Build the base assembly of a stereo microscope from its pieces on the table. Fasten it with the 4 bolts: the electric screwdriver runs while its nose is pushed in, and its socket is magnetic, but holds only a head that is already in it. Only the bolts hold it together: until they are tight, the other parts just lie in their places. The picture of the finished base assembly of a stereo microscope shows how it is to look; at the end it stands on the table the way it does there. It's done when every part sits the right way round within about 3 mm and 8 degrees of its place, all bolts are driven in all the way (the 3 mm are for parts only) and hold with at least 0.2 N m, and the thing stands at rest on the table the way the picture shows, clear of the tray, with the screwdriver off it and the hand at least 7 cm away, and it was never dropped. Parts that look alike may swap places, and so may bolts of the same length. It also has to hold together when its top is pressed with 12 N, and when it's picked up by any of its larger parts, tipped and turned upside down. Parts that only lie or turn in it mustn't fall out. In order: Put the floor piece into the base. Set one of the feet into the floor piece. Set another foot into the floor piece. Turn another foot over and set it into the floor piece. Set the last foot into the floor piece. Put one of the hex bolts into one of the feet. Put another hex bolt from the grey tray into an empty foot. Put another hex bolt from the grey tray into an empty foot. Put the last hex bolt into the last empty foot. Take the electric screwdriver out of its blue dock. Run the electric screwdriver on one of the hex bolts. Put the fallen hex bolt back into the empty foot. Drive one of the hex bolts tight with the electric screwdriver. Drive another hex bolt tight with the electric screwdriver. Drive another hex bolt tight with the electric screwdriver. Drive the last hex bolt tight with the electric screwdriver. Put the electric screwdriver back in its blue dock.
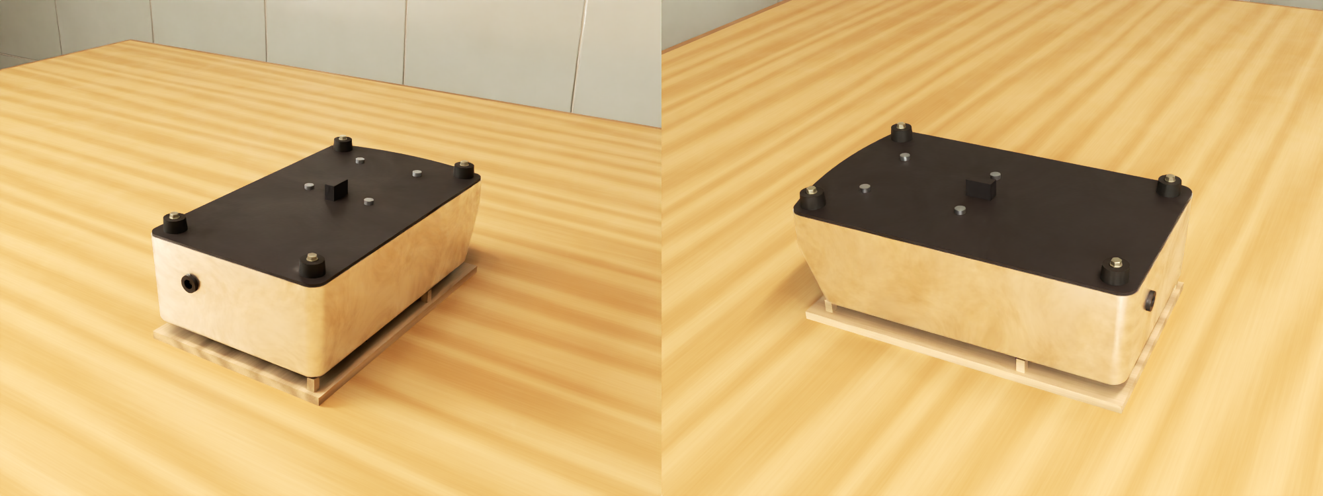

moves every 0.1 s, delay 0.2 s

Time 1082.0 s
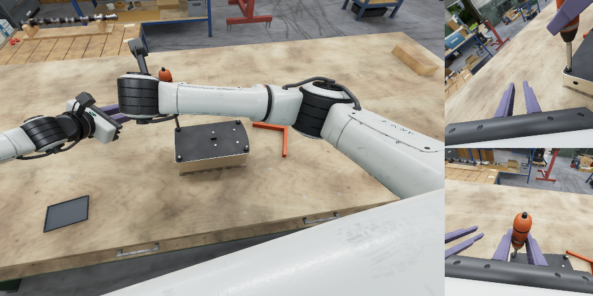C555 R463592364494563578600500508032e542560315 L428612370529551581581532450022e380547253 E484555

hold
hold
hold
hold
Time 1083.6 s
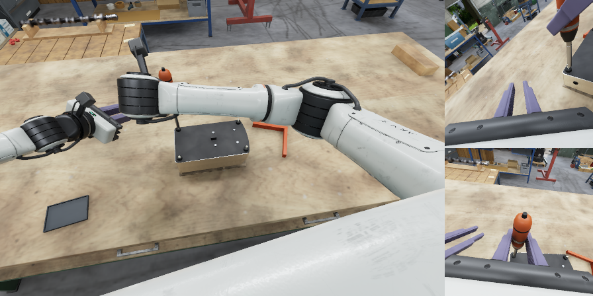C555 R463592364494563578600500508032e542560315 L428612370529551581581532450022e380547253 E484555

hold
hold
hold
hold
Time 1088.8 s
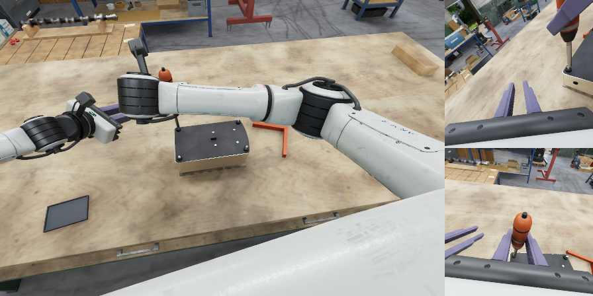C555 R463592364494563578600500508032e542560315 L428612370529551581581532450022e380547253 E484555

hold
hold
hold
hold
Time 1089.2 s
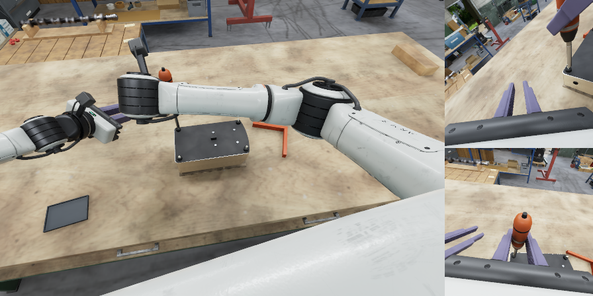C555 R463592364494563578600500508032e542560315 L428612370529551581581532450022e380547253 E484555

hold
hold
hold
hold
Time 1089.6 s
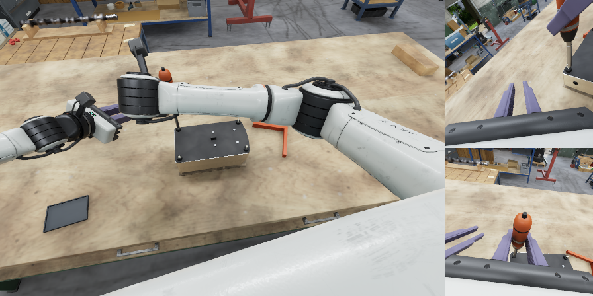C555 R463592364494563578600500508032e542560315 L428612370529551581581532450022e380547253 E484555

hold
hold
hold
hold
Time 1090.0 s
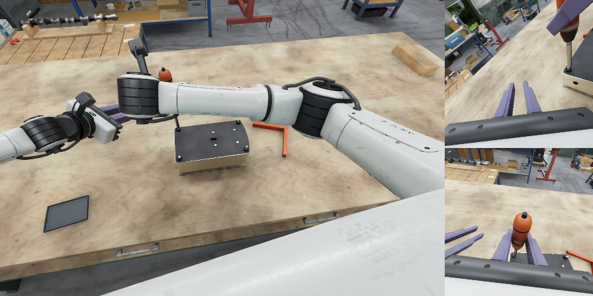C555 R463592364494563578600500508032e542560315 L428612370529551581581532450022e380547253 E484555

hold
hold
hold
hold
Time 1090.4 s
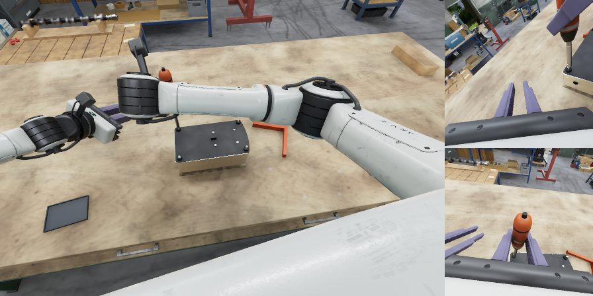C555 R463592364494563578600500508032e542560315 L428612370529551581581532450022e380547253 E484555

hold
hold
hold
hold
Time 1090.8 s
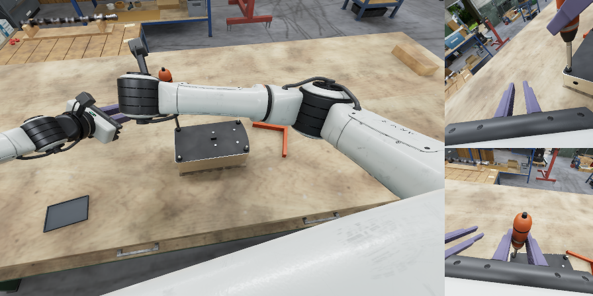C555 R463592364494563578600500508032e542560315 L428612370529551581581532450022e380547253 E484555

R500499500
R500497500e501493503
R500494501
R499491501e500488504
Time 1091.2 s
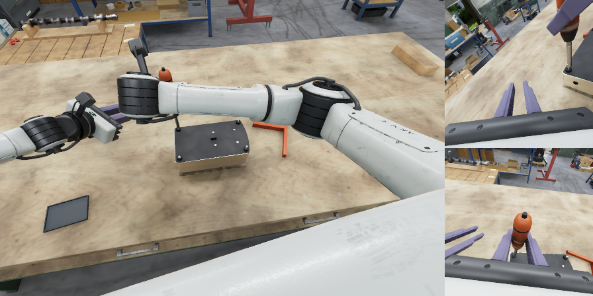C555 R463592364494563577600500508032e542560315 L428612370529551581581532450022e380547253 E484555

R499491501
R499492501e499488504
R499495501
R500496501e500491503
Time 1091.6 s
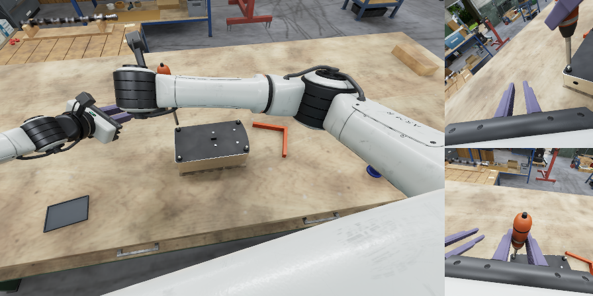C555 R462589365494563577600500508032e542555316 L428612370529551581581532451022e380547253 E484555

hold
hold
hold
hold
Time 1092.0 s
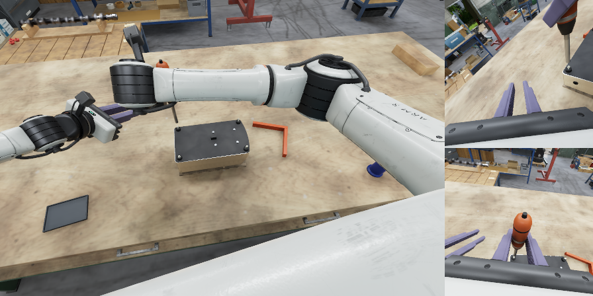C555 R466593361494563578600500508032e545557313 L431617366529551581581532450022e383552249 E484555

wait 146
R500499499
R500500498e500495501
R500501498
hold
hold
hold
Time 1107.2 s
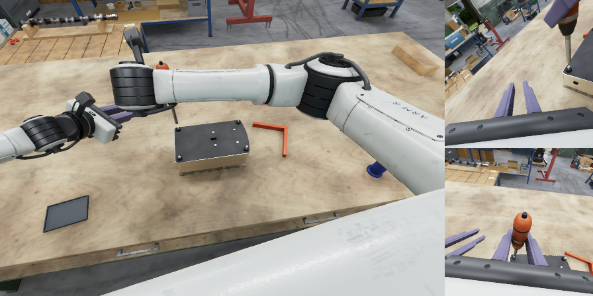C555 R466594361494563578600500508032e545556314 L431617366529551581581532450022e383552249 E484555

hold
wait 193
R500500499e500496501
R500502499
R500503500e500494501
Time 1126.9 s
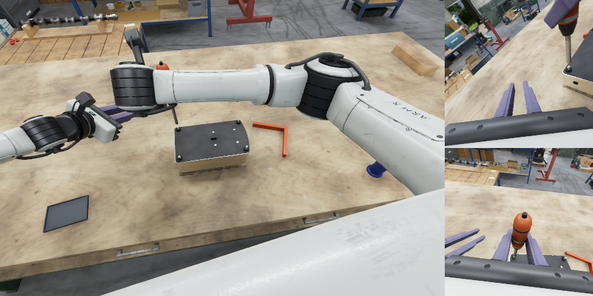C555 R466594361494563578600500508032e545556314 L431617366529551581581532450022e383552249 E484555

R500504500
R500503500e500494502
R500505499e500493502
R500503500
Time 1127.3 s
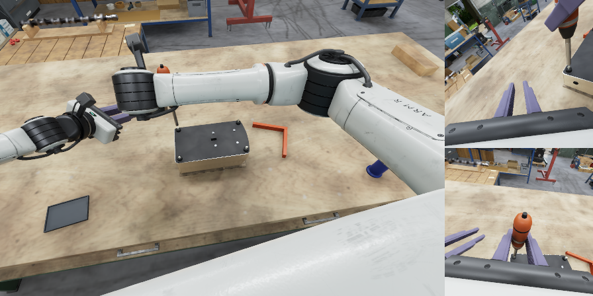C555 R462591365494563578600500508032e542549318 L428612370529551581581532450022e380547253 E484555

R500502499e499493501
R500502499
R500501500e499492501
hold
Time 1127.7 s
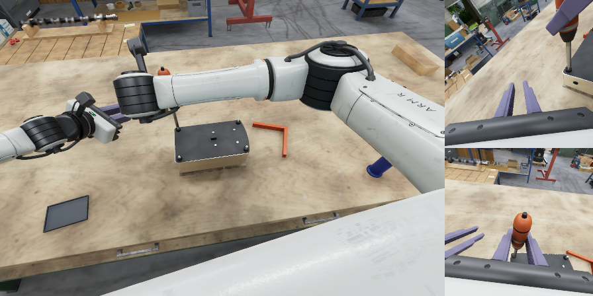C555 R462592365494563578600500508032e541546318 L428612370529551581581532450022e380547253 E484555

R500501500e499492501
R500501499
R500501499
hold
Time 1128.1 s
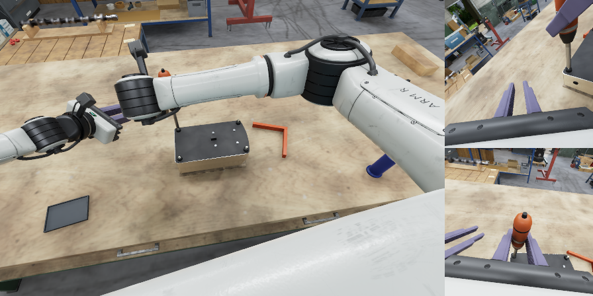C555 R462593365494563578600500508032e541544319 L428612370529551581581532450022e380547253 E484555

R500502499
R500499500500500500500
hold
hold
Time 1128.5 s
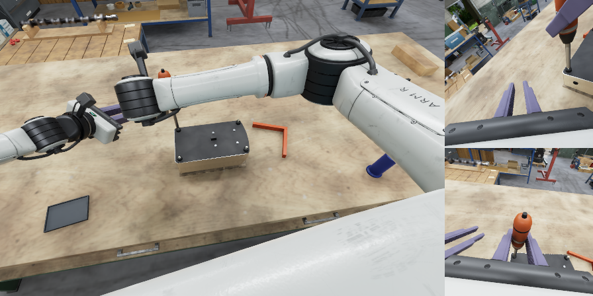C555 R462593365494562578600500508032e541543319 L428612370529551581581532450022e380547253 E484555

hold
hold
hold
hold
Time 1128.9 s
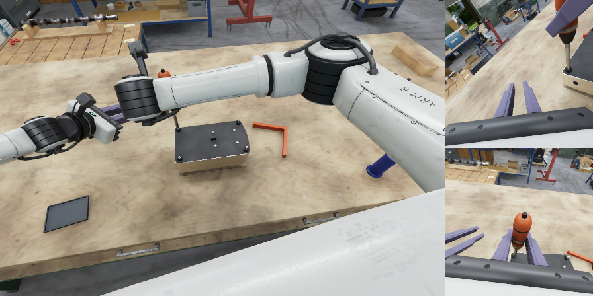C555 R462593365493562578600500508032e541543319 L428612370529551581581532450022e380547253 E484555

hold
hold
hold
hold
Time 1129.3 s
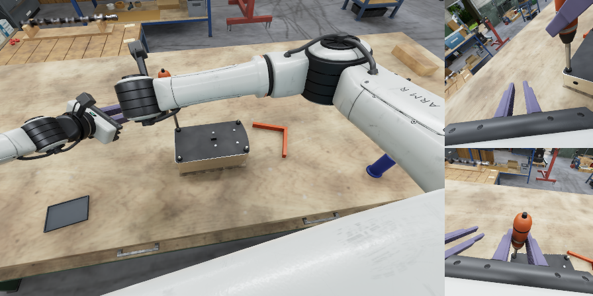C555 R462593365494562578600500508032e541543319 L428612370529551581581532450022e380547253 E484555

hold
hold
hold
hold
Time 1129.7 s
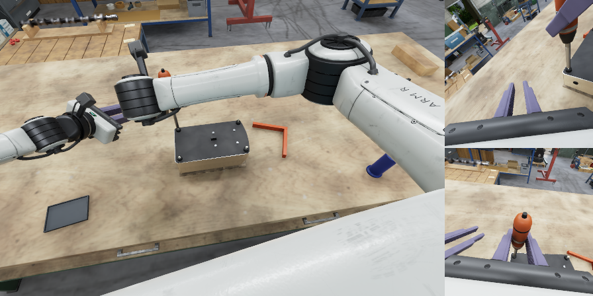C555 R462593365494562578600500508032e541543319 L428612370529551581581532450022e380547253 E484555

hold
hold
hold
hold
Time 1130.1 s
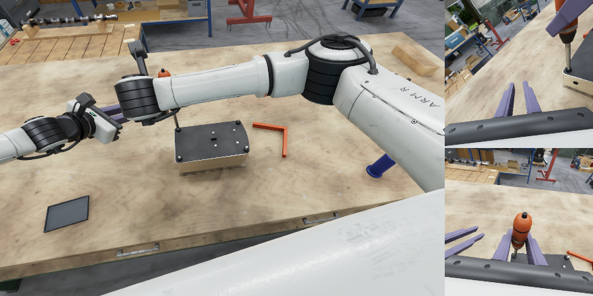C555 R462593365494562578600500508032e541543319 L428612370529551581581532450022e380547253 E484555

hold
hold
hold
hold
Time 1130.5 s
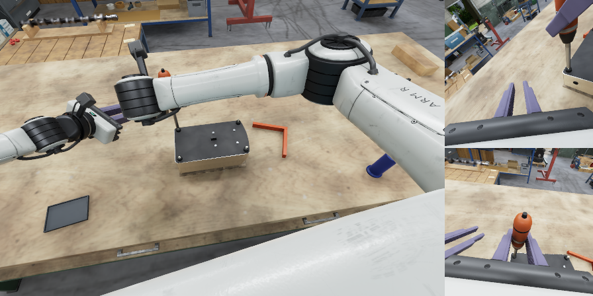C555 R462593365494562578600500508032e541543319 L428612370529551581581532450022e380547253 E484555

hold
hold
hold
hold
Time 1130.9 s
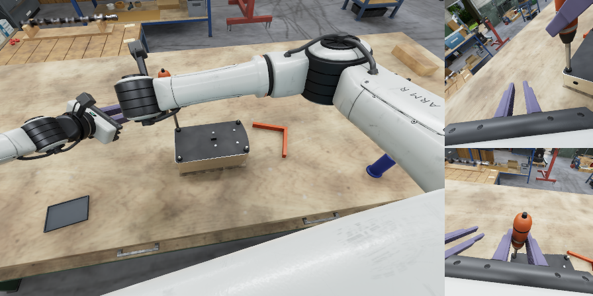C555 R462593365494562578600500508032e541543319 L428612370529551581581532450022e380547253 E484555

hold
hold
hold
hold
